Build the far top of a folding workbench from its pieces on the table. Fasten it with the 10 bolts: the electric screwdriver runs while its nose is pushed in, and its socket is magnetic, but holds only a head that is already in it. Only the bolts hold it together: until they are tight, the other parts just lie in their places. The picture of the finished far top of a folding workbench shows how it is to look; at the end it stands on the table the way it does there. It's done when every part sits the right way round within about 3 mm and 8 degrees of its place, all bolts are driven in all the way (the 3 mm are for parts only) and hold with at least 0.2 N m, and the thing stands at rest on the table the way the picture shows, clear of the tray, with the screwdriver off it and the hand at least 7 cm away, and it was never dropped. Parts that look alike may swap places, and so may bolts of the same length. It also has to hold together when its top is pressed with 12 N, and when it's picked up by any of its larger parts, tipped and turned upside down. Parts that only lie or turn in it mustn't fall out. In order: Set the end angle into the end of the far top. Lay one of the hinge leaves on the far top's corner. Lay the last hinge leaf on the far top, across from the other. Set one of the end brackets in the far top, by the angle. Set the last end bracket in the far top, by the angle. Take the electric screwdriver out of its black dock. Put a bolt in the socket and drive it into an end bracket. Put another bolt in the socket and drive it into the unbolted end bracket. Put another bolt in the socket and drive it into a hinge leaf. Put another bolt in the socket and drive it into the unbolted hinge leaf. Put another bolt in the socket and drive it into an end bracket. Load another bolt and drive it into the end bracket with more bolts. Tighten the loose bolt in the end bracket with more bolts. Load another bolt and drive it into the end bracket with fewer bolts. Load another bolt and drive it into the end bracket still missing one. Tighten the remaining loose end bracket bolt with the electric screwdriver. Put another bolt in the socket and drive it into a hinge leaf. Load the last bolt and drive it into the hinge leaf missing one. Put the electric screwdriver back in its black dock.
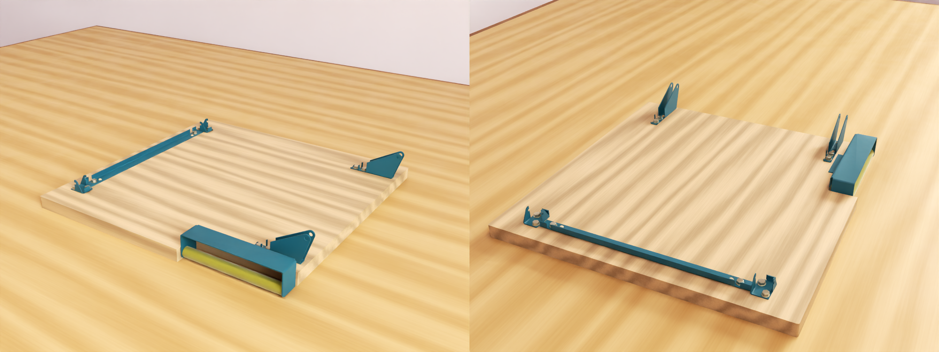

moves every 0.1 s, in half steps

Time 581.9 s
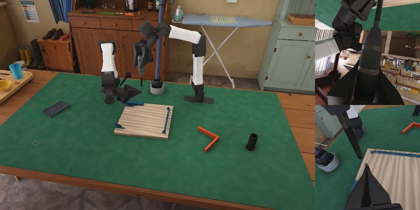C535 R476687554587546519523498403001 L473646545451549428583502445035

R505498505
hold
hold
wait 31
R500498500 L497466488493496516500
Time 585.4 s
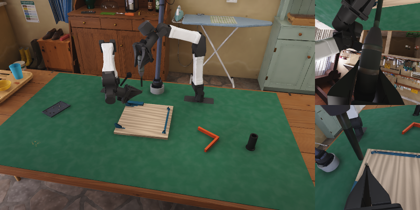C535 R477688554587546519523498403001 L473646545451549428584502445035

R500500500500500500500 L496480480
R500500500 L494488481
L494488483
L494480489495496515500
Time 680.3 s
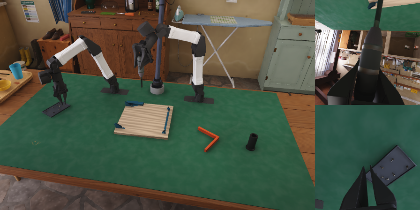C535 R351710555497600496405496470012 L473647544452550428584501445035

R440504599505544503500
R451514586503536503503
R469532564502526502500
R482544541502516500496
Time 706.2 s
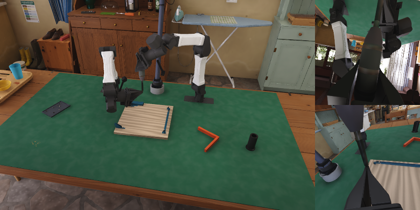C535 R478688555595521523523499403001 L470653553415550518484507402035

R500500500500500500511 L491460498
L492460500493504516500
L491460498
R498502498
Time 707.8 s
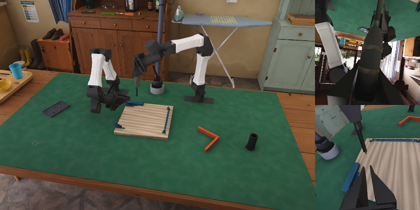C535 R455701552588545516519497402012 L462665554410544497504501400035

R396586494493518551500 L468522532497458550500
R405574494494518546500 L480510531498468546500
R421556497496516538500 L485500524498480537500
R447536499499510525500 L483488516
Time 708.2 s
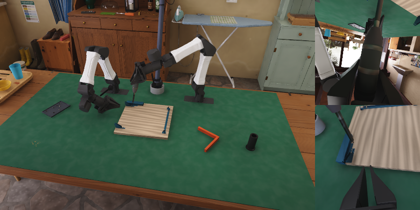C535 R439714552573568506510498400012 L459680560408533478525504403035

L482476512
R488508501 L481466506
R496502499500502502500 L480462504
L480458502
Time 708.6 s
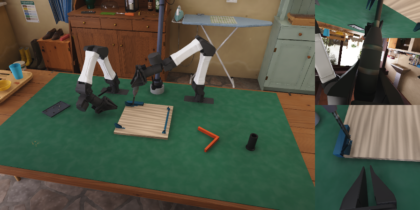C535 R436716552570571504508498400012 L459685562408531477526504403035

hold
hold
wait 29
L481444496
L481448496
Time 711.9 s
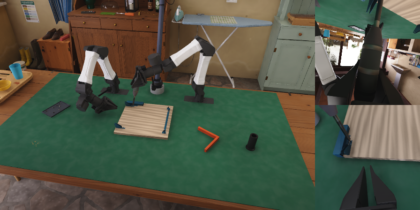C535 R436716551570571504508498400012 L459686562408531477526504403035

L481456496496500519500
L483462498496500517500
L487464499497500515500
L493466497497500515500
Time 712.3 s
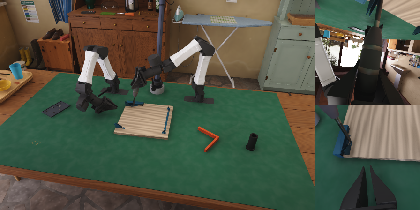C535 R436716551570571504508498400012 L459687562408532477526504403035

L496472501498500511500
L501482504499500506500
L504486499499500506500
L506492501499500504500
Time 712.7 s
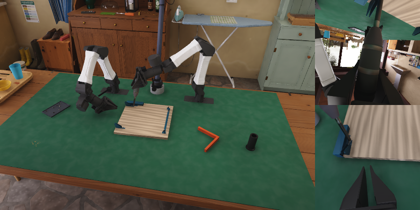C535 R436716551570571504508498400012 L460688562408532477526504403035

L505496505500500502500
L506498501
L504498501
L498496502500500502500
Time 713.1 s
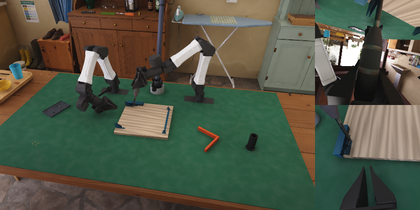C535 R436716551570571504508498400012 L460688563408531477526504403035

L493490497499500504500
L489480496498500509500
L487474499
L489472498
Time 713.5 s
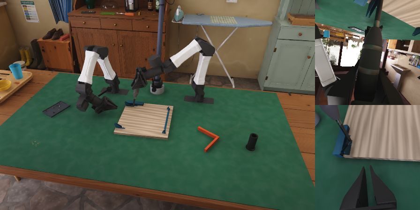C535 R436716551570571504508498400012 L460688562408531477526504403035

hold
L489472496498500511500
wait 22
R508500498499500504500 L483476498500500502500
R521498495498500511500 L474484495502498491500
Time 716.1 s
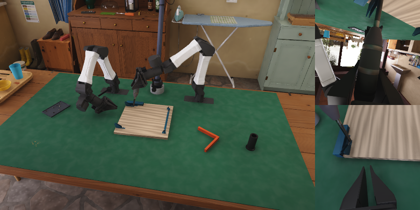C535 R436716551570571504508498400012 L460689562408532477526504403035

R543492489498498519500 L465486489504498483500
R564486482496498529500 L461488488506498480500
R571488480497500531500 L463488492504500483500
R566498483496502529500 L468488495503500487500
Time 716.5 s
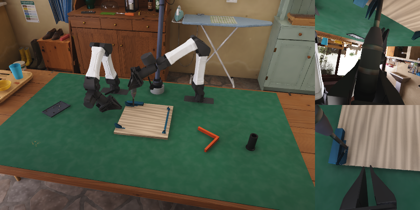C535 R446714549559581503509498400012 L455689561414545478526503404035

R549516489497502523500 L487502495503500487500
R530532496499500515500 L506522499503500485500
R515536501 L528554508505500476500
R507530503 L550588512508500463500
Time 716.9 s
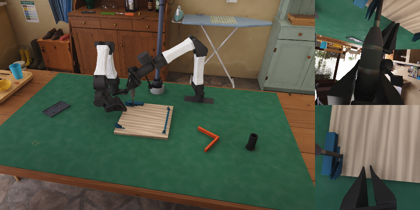C535 R452718547551586502508497400012 L453690561416550478526502404035

R503524503 L567614514512500452500
R501520504502500502500 L580634517514498444500
R497520505503500503500 L585642522515500439500
R495522505503500505500 L586644520
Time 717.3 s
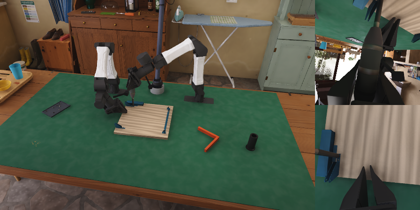C535 R452721547551586502508498400012 L454691560417551478527502404035

R492526508504498509500 L587644522515500439500
R484536512505500515500 L588644520
R482540512508500517500 L587644524
R481542514508500517500
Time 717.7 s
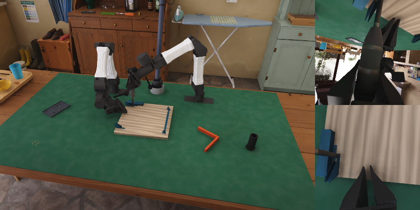C535 R452722547550587502508498400012 L453691561417552478526502404035

R481542514 L588644520
R481542514
R483542514508498517500
hold
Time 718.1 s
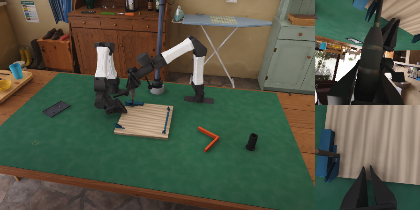C535 R452722547550587502508497400012 L453691561417552478527502404035

L589644522
L589646522
hold
hold
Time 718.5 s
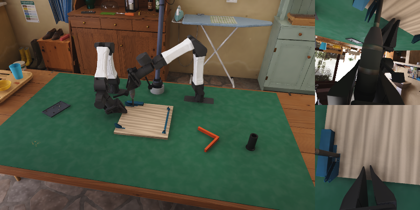C535 R452722547550587502508497400012 L453692560417552478527502404035

hold
hold
hold
hold
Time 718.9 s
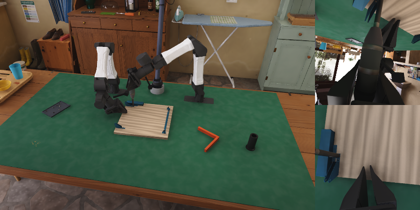C535 R452722547550587502508497400012 L453692560417552478527502404035

hold
hold
hold
hold
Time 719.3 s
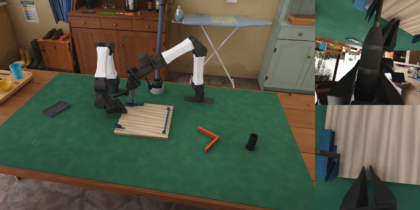C535 R452722547550587502508497400012 L453692560417552478527502404035

hold
hold
hold
hold
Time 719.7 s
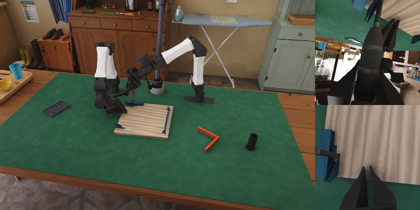C535 R452722547550587502508497400012 L453692560417552477528502404035

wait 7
L585636522514502444500
L561596515512502461500
L535552509507502478500
L513512505503500495500
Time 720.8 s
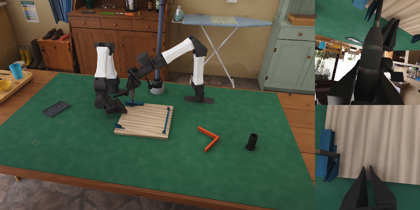C535 R452722547550587502508497400012 L453690560417551478528503404035

L492478502498498509500
L483452496496494517500
L476428493493490526500
L470408492493488532500
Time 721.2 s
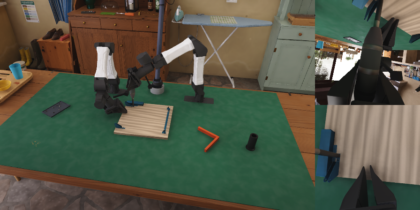C535 R452722547550587502508497400012 L453690560417550474531504405035

L465392491492488537500
L465388491492492537500
L465386491
L468388493493498534500
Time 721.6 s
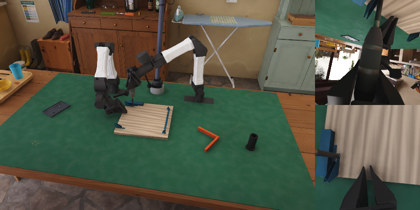C535 R452722547550587502508497400012 L453688560418549471535503406035

L472396494494498530500
L479414490495498522500
L490430492497498515500
L492438492
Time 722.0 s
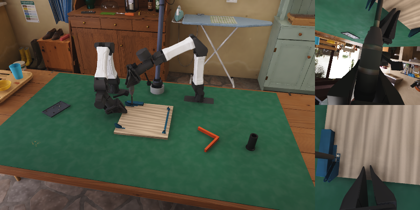C535 R452722547550587502508497400012 L453684559418549470536504407035

L488438492496498517500
hold
hold
hold
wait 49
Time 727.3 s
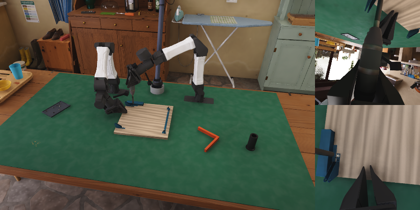C535 R452722547550587502508497400012 L454684559419550470536503407035

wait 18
R482538512507500515500 L480432492
R492526508504500509500 L480424494
R501512504503498503500 L484408491
R502500500500500500500 L490386482496490521500
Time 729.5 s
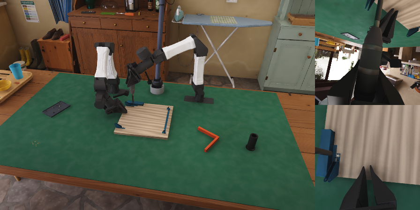C535 R452721547550586502508497400012 L454681559419550470536503407035

R503488497498500498500 L496368472496478521500
R503480495 L507356458498462519500
R501468496 L523350444498448517500
R492454492494496501500 L538348438498442517500
